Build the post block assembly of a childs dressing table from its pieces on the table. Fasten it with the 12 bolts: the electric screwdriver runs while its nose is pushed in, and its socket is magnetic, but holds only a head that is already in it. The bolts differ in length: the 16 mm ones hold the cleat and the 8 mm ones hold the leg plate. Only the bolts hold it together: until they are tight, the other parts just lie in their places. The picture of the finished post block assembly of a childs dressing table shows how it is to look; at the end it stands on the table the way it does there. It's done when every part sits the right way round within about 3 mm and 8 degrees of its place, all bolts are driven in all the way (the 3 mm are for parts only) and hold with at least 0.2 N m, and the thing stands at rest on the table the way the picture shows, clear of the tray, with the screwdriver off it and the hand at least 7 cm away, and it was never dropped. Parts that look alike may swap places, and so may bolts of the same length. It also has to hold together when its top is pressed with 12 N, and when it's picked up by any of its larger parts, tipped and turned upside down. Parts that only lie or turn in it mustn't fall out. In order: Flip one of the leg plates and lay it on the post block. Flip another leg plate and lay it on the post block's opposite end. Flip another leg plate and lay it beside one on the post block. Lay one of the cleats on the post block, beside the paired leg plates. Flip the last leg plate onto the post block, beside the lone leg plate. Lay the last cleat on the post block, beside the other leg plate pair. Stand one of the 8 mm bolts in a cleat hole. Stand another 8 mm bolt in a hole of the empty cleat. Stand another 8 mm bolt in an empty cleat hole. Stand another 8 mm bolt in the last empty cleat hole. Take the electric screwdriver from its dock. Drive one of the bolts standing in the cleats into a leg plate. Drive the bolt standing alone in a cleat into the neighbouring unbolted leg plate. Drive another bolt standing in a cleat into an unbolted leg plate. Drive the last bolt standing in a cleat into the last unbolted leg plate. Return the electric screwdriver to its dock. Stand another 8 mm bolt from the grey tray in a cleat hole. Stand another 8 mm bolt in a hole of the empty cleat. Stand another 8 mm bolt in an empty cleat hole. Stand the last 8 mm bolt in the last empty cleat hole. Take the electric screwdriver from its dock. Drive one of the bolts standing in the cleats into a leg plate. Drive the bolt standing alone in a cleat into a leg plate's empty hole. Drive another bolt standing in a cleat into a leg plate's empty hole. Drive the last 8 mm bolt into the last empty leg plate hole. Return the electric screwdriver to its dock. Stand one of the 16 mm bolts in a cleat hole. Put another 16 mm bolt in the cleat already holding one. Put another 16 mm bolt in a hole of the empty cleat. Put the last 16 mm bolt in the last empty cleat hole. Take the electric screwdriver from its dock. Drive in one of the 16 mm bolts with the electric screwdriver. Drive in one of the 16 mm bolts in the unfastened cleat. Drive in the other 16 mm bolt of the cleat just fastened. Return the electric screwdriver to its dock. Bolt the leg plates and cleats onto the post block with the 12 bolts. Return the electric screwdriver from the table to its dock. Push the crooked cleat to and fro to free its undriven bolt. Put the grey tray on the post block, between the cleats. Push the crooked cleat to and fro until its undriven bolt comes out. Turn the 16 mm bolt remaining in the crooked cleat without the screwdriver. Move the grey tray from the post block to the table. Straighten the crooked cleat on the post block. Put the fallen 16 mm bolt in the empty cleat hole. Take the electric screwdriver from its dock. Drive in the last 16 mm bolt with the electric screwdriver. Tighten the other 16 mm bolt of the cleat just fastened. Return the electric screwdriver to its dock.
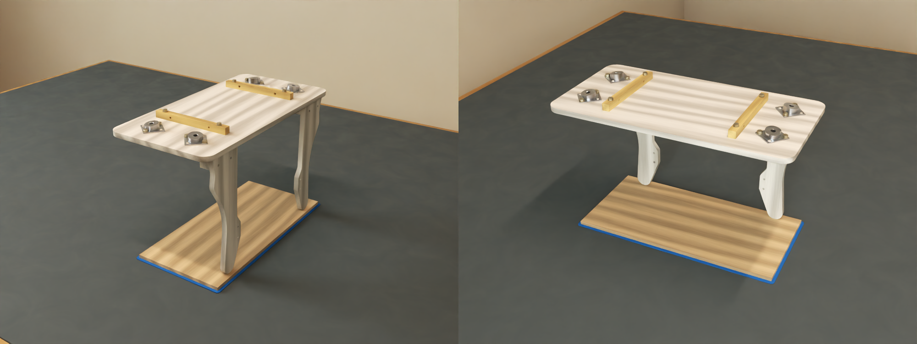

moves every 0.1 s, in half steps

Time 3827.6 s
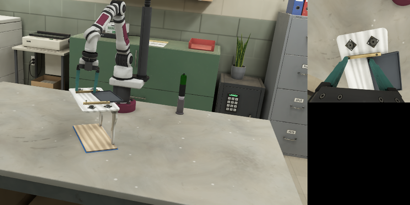C519 R431616617492600500598508516068

hold
hold
hold
hold
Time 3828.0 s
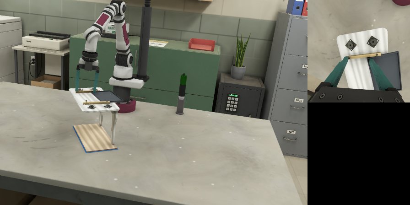C519 R431616617492600500598508517067

hold
hold
hold
hold
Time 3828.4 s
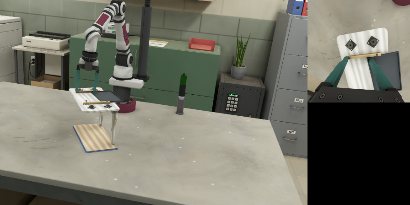C519 R431616617492600500598508517067

hold
hold
hold
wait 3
R502502499499504498514
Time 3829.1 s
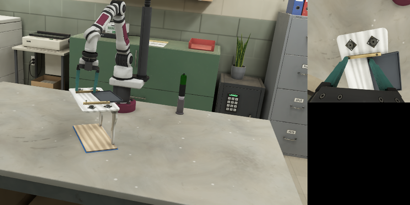C519 R431616617492600500598508517067

hold
hold
hold
R499498498
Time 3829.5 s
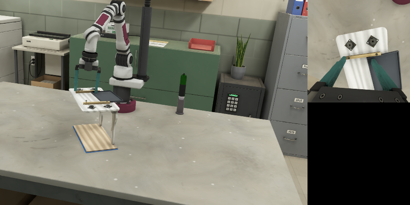C519 R432616617492600500599508515080

R500492497
R502486499
R500484500
R500486500500490500500
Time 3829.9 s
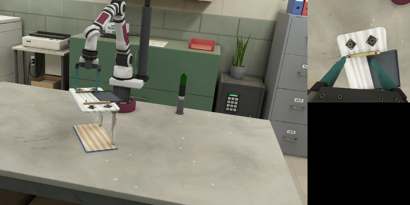C519 R432614616492600499599508515080

R500490500503452500500
R500496500508412501460
R500500500508392501460
R500500500508388501460
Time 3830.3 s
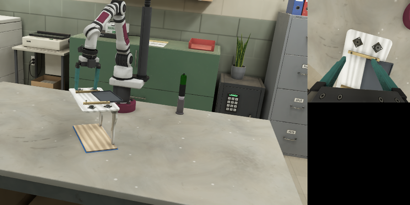C519 R432613616492600500577506563077

R498500501508388501460
R500500500508388501460
R500500500508388501460
R503500490508394501460
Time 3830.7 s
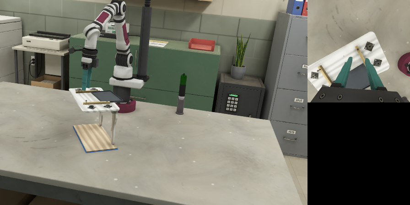C519 R432613616492600500517501599040

R511500457504424499500
R518502424502454496500
R521502407501470494500
R523502403501474494500
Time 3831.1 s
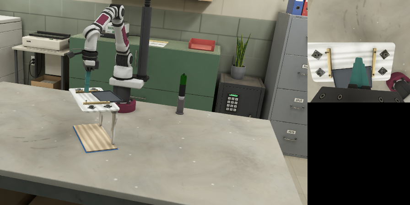C519 R435613603494600501466497594000

R523500401501474494500
R523500401499472496500
R525500402498472494500
R524500412498476494500
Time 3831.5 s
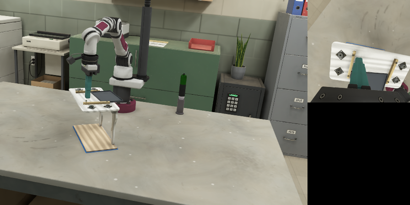C519 R440613583497600502448497585000

R515500444498486497500
R506502478
R501510494497500500500
R498516497
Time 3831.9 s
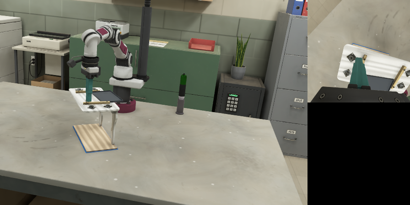C519 R442613576499600501442498582000

R499516498
R500514500
R498510501
R497508500
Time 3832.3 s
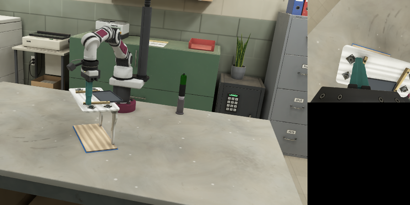C519 R442617576499600501442499582000

hold
R500502500
hold
hold
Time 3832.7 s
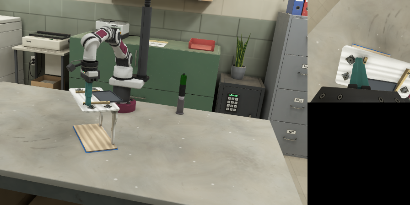C519 R442617576499600501442499582000

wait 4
R500500500500500500528
hold
hold
R498500501
R495500504
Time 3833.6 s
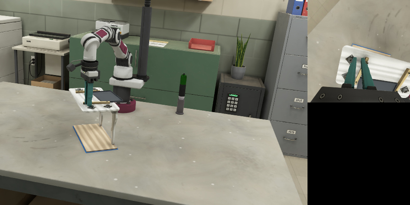C519 R442617576499600501443499582014

hold
hold
hold
hold
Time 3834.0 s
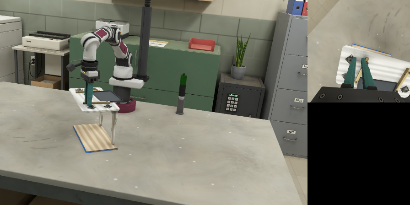C519 R442617576499600501443499582015

hold
hold
hold
hold
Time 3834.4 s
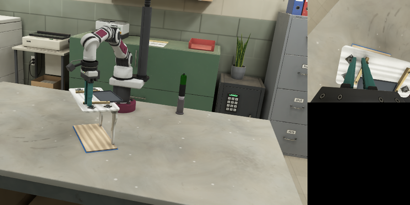C519 R442617576499600501444499583015

hold
hold
hold
R496500501
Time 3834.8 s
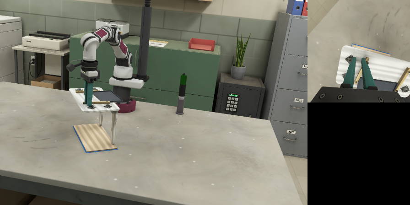C519 R442617576499600501444499583016

hold
hold
hold
hold
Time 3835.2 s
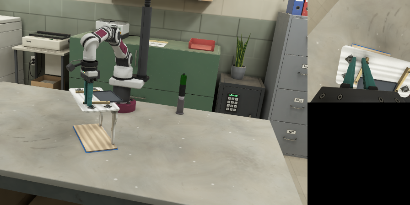C519 R442617576499600501444499583017

hold
hold
hold
hold
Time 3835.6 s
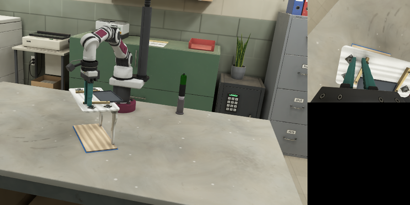C519 R442617576499600501444499583017

hold
hold
hold
hold
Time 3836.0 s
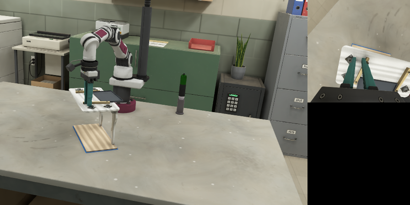C519 R442617576499600501444499583017

hold
hold
hold
hold
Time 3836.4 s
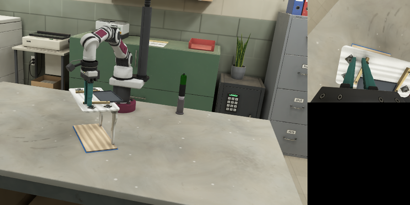C519 R442617576500600501444499583017

hold
hold
hold
hold
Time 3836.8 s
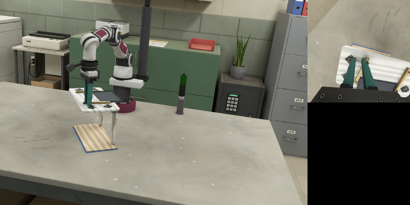C519 R442617576500600501444499583017

hold
hold
hold
hold
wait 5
